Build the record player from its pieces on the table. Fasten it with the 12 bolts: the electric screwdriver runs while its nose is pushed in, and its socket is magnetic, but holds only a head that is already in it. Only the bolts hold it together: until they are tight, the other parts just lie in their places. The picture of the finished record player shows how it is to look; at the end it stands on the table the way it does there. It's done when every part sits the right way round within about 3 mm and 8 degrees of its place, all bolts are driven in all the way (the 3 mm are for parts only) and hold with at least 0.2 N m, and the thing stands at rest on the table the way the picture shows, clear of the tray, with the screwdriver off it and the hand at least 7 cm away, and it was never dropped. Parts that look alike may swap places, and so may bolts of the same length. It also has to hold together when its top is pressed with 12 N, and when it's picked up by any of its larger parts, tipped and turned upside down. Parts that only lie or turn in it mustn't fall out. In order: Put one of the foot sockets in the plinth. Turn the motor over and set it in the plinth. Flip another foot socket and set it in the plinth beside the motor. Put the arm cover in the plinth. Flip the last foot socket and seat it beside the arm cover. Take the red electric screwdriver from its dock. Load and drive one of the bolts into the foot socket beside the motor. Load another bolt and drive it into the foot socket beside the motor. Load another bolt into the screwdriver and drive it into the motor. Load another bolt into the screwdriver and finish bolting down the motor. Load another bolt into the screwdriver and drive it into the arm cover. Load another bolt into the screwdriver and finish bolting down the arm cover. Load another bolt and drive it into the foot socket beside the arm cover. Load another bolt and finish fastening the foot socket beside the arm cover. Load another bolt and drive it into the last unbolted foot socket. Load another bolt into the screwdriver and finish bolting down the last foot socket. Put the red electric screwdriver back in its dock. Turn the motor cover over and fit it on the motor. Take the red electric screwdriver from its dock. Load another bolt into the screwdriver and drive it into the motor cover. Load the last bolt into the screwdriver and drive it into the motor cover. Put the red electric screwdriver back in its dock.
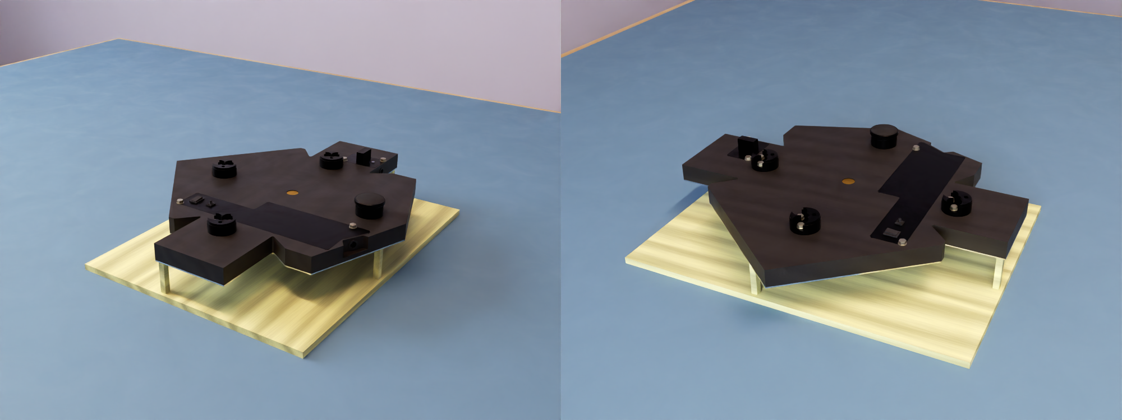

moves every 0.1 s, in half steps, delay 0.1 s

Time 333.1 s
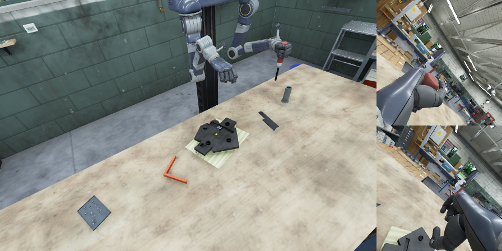C543 R532624452516594472555467423021t517522607i517571608m506544574r490540566l479540560e490647527 L601607492430491429429512569000t535437604i520466573m505464575r491471569l480472568e566645596

B505471500
B506466500
Lt498489492 B507461501
B508456501
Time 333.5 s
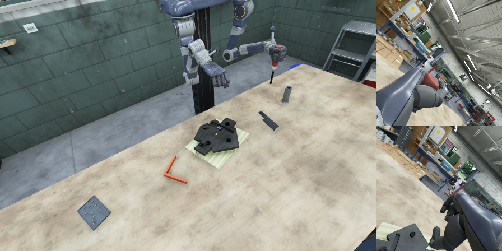C543 R520624442517594472555467423021t517522607i517571608m506544574r490540566l479540560e479647517 L589607482430492429429513569000t536437603i520466573m505464575r491471569l480472568e554645586

Li501492479 B509452500
B509448500
Lt499489494 B510443500
B511440500
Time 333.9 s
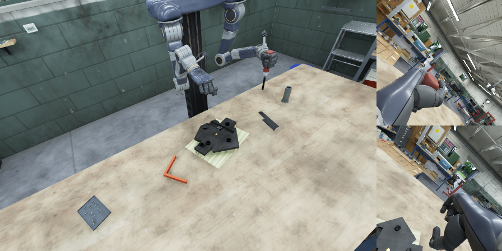C543 R503624427516594472555467423021t517522607i517571608m506544574r490540566l479540560e461647502 L572607467430492429429512569000t536437603i519466573m505464575r491471569l480472568e537645571

Ll499490477 B511437501
Lt498489493 B511435501
B512433500
L498498502 B512432500
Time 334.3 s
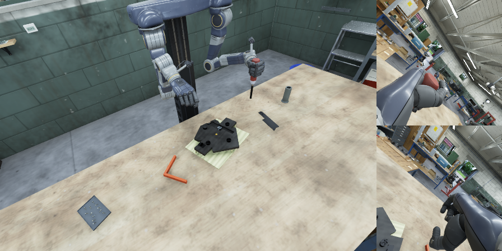C543 R480624408517594472555467423021t517522607i517571608m506544574r490540566l479540560e439647483 L549607448430492429429513569000t536437603i519466573m505464575r491471569l480472568e514645552

B512431501
B513430501
Ll498490477 B513431500
B512432500
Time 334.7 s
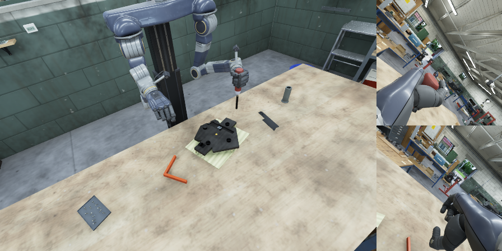C543 R457625387517594472555467423021t517522607i517571608m506544574r490540566l479540560e416647463 L526607427430492429428513569000t536437603i519466573m505464575r491471569l480472568e491645532

B512433500
B512435501
B511437501
B510440500
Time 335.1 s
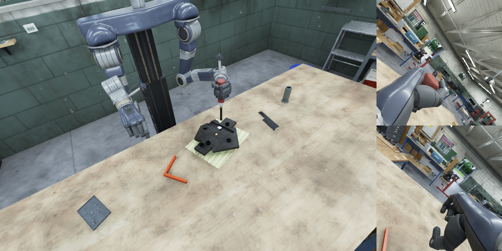C543 R435625368517595472555467423021t517522607i517571608m506544574r490540566l479540560e394647443 L504607408430492429428513569000t536437603i519466573m505464575r491471569l480472568e468645513

B510444500
B510448500
B509452500
B508456500
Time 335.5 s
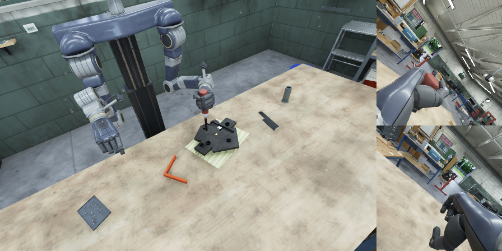C543 R416625352517595472555467423021t517522607i517571608m506544574r490540566l479540560e376647428 L485607392430492429428513569000t536437603i519466573m505464575r491471569l480472568e450645497

B507461501
B506466501
B504472500
B503478500
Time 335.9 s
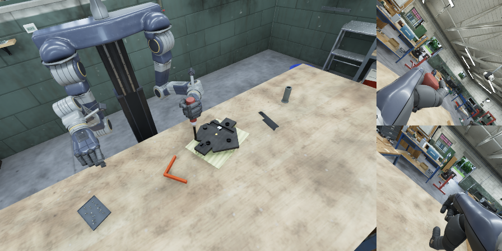C543 R405625342517595472555467423021t517522607i517571608m506544574r490540566l479540560e364647418 L473607382430492429428513569000t536437603i519466573m505464575r491471569l480472568e438645487

B503484500
Lt497489493 B502490500
B501495500
Li502492479
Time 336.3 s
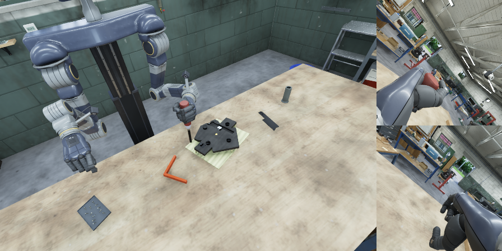C543 R401625339517595472555467423021t517522607i517571608m506544574r490540566l479540560e360647414 L470607379430492429428513569000t536437603i519466573m505464575r491471569l480472568e435645483

hold
hold
hold
hold
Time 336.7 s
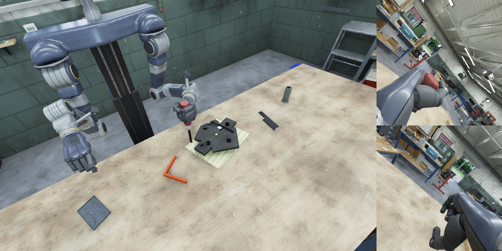C543 R401624339517594472555467423021t517522607i517571608m506544574r490540566l479540560e360647414 L470607379430492429428513569000t536437603i520466573m505464575r491471569l480472568e435645483

hold
Lt498489493
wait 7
Li501492479l499490477
hold
hold
hold
hold
hold
Ll498490477
hold
hold
hold
hold
Lt499489493
hold
hold
hold
hold
Lr498488477
Lt498489493
hold
hold
hold
hold
hold
Lt497489493
hold
hold
Lm499493476
Li502492479
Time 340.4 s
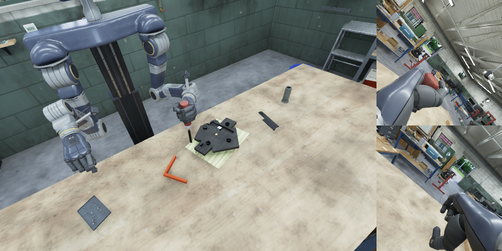C543 R401625339517594472555467423021t517522607i517571608m506544574r490540566l479540560e360647414 L470607379430492429428513569000t536437603i520466573m505465574r491471569l480472568e435645483

Lr499488477l499490477
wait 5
Ll498490477
hold
Lm500491476
hold
hold
Rt500504500i500496500 Lt498489493i502492480
R488498500502500500500t500511500i501490500 Lm500491477
R473498496504500499500t500503499i501497499l500500499
R452500493508502497500t500503498i500497498m500500497r500500497l500500497
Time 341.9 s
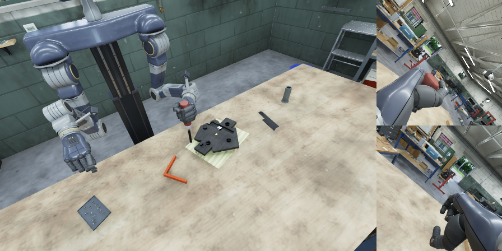C543 R399624339517595473555468423012t517528607i517566608m506544574r490540566l479540560e360647413 L470607379430492429428513569000t536437603i520466573m505466573r491471569l480472568e435645483

R434502492512502496500t500501498i500498498
R416502490516502496500t500503499i500497499m500500497r500500497
R403502486518504495500m500500497r500500497l500500498
R403508486518504497500t500502500i500498500m500500497r500500497l500500498
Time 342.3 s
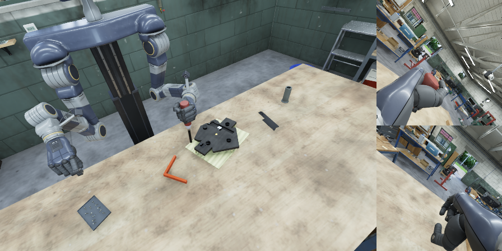C543 R384625337519596482553474419009t517530605i518563606m506544571r490540563l479540557e360646406 L470607379430492429428513569000t536437603i520466573m506466573r491471569l480472568e435645483

R411518487516502498500t501502500i500498500m500500497l500501498
R430536490514502496500t501502500i500498500m500500497r500501497l500501498
R449554495512504498500t500502500i500498500m500500497l500501498
R467574499510504499500t500502500i500498500l500501498
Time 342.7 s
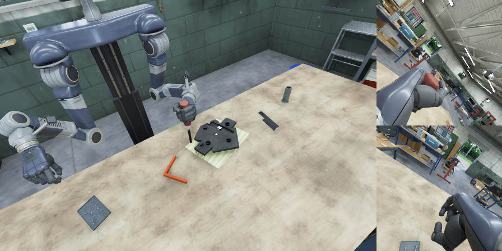C543 R367631334522597493551482416005t518532605i518561606m506544567r490541559l479541554e358645404 L470607379430492429428513569000t536437603i520466573m506466573r491471569l480472568e435645483

R478592501510502499500t500502500i500498500m500501498r500501499
R484600500508502499500t500502500i500498500r500501499 Li501492480
R486602498508502499500t500499501i500501501m500500508r500499507l501498506
R486600502508502499500m500498508 Ll499490477
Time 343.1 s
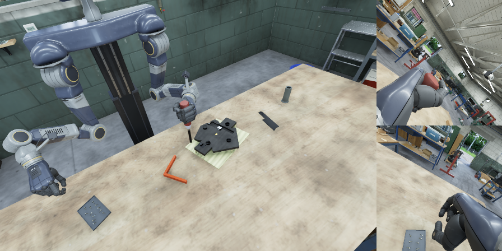C543 R362652334523597499549488414003t518534605i518559606m506545565r490542558l479541553e360647415 L470607379430492429428513569000t536437603i520466573m506466573r491471569l480472568e435645483

R484598504506502499500m500498506
R486598504506502499500i500501501m500500503l500500502
R488600502508502499500r500500501
R489602496508502499500
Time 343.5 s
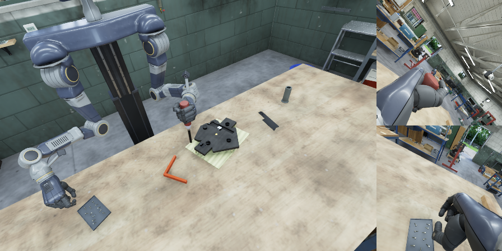C543 R359674334525597505548492413004t518533606i518561608m507543573r490540565l479539559e360647420 L470607379430492429428513569000t536437603i519466573m506466573r491471569l480472568e435645483

R491600491506502499500l500500501 Ll498490477
R491588493506502499500m500500501
R492576499506502499500
R494554501504502499500 Lt499489493
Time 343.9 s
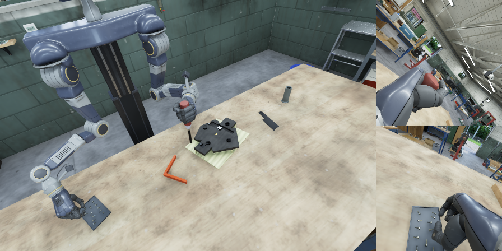C543 R357696332526596511547497412004t518533606i518561608m507543574r490540566l479539560e360647418 L470607379430492429428513569000t536437603i519466573m506466573r491471569l480472568e435645483

R494532503
R496514503
R498504502500500500500
Lm499491477
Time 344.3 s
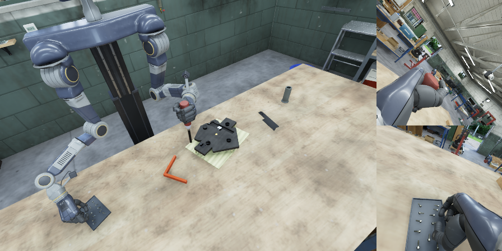C543 R356702332527596512546498411004t518533606i518561608m507543574r490540566l479539560e360647417 L470607379430492429428513569000t536437603i519466573m506466573r491471569l480472568e435645483

hold
Lt498489494
hold
hold
hold
Lt497489493m500491477
hold
hold
Lt498489492
hold
hold
Lt498489493
Li502492480
hold
hold
hold
hold
hold
Lt498490494
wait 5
Lr498488477
hold
hold
Ll499490477
R500502502500498500500
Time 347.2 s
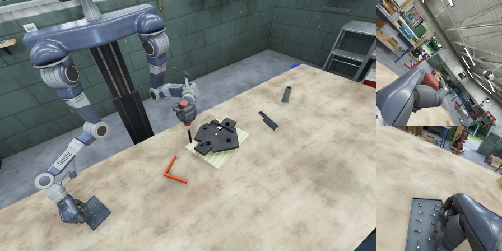C543 R356702333527596512546498411004t518533606i518561608m507543574r490540566l479539560e360647417 L470607379430492429428513569000t536437603i520466573m505466573r491471569l480472568e435645483

R503510504500492500500
R505518503500488500500
R504522501498488500500
R504520499498490500500
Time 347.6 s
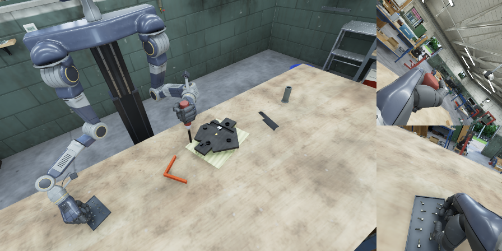C543 R357706333526596514553498415004t518533606i518561608m507543574r490540566l479539560e360647414 L470607379430492429428513569000t536437603i520466573m505466573r491471569l480472568e435645483

R502514500 Ll498490477
R500506500 Lt497489494
hold
Rt499500501
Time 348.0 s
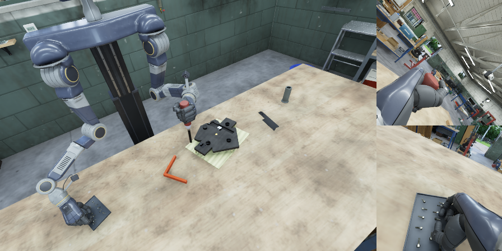C543 R357708332525596514555498416004t518533606i518561608m507543574r490540566l479539560e359647413 L470607379430492429428513569000t536437604i520466573m505466573r491471569l480472568e435645483

Ri499500500
Lr499488477
Rt499500501
hold
Lt498489492
R500504502
Li501492480
Rt499504501i501495500 Lt498489493
hold
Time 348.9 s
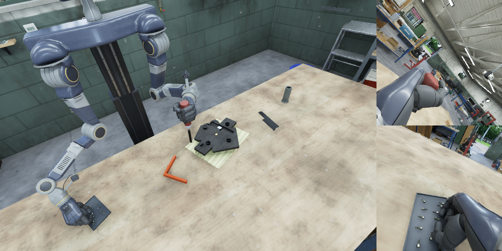C543 R357708332525596514555498416004t518533606i518561608m507543574r490540566l479539560e359647413 L470607379430492429428513569000t536437603i519466573m505466573r491471569l480472568e435645483

Ri501495500
R501506504i500495500
Ri500495500
R501504504t499501501i500495500
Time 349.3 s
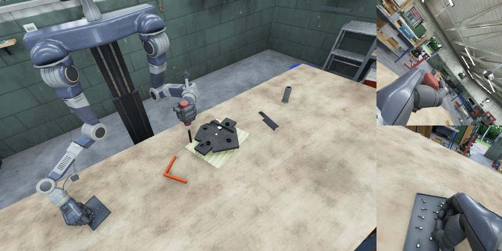C543 R357708332525596514555498416000t518537606i519554608m507543574r490540566l479539560e359647413 L470607379430492429428513569000t536437603i519466573m505466573r491471569l480472568e435645483

Rt499502501
hold
Rt500504500
Rt500500499i501498499
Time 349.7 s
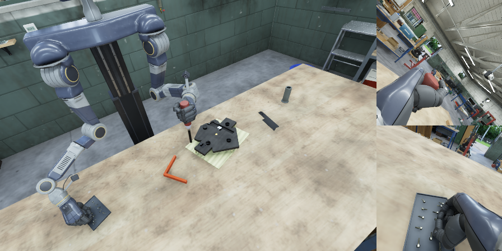C543 R357708332525596514555498416000t518539606i519552608m507543574r490540566l479539560e359647413 L470607379430492429428513569000t536437603i519466573m505466573r491471569l480472568e435645483

Rt500502498i501496497m500500498r500500499l500500498 Ll499490477
Rt500503497i501494496m500500497r500500497
Rt500504498i501495497l500500497
R501504504m500500497r500500497
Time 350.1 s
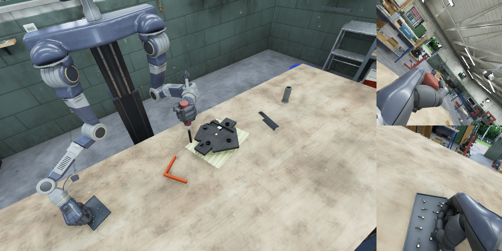C543 R357708332525596514555498416000t518538605i519551607m507543572r490540563l479539558e359647413 L470607379430492429428513569000t536437603i519466573m505466573r491471569l480472568e435645483

Rm500500497r500500497l501500497
R501500504m500500497
R501494504m500500497r500500497l500500498 Ll498490477
R501488504m500500497r500500497l500500498
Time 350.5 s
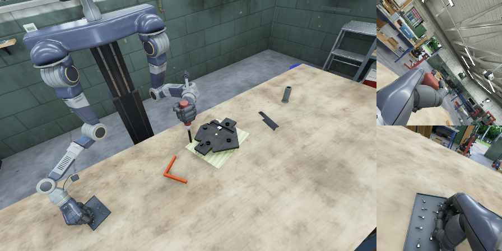C543 R357708333525596514555498416000t518538606i520551607m507543568r490540560l480539555e359647413 L470607379430492429428513569000t536437603i519466573m505466573r491471569l480472568e435645483

R499484504m500500497l500500498 Li502492480
R499488504m500500497r500501498l500501498
Rm500500497l500501498
Rm500501498r499501499
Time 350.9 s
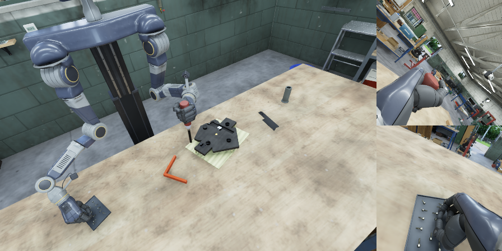C543 R357705333525596514555498416000t518538606i520551607m507543565r491541558l479540552e360647414 L470607379430492429428513569000t536437603i520466573m505466573r491471569l480472568e435645483

Rt501504498r499501499l500501499
R500498500i500496498m500501499
Rm500501499r500501499
Rr500501499l500501499
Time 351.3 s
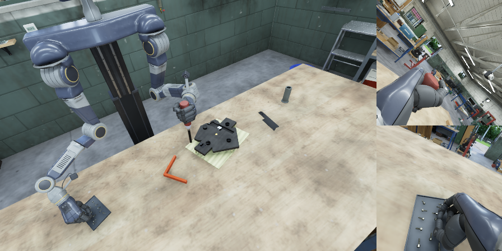C543 R357705333525596514555498416000t518538606i520551608m507545563r490541557l479541551e360647414 L470607379430492429428513569000t536437603i520466573m505466573r491471569l480472568e435645483

hold
Rr500501499
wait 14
Lr498488477
hold
hold
hold
hold
Ll499490477
R500492502 L494498501500500500500
R500482502502500498500 L481500497501500504500i501492480
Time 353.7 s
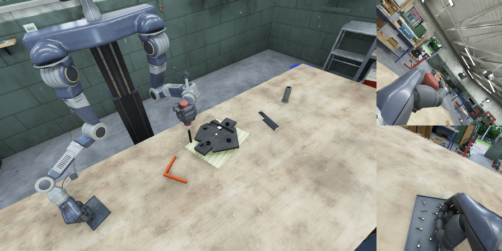C543 R357705333525596514555498416000t518538606i520551608m507545563r490543556l478542551e360647414 L470607379430492429428513568000t536437603i520466573m505466573r491471569l480472568e434645484

R501468504505500493500 L462502489503498508500
R503456508510504488500 L443502482504496514500
R512446512519506479500 L424504477503496518500
R519440521528506468500t502505498 L409510471503496522500
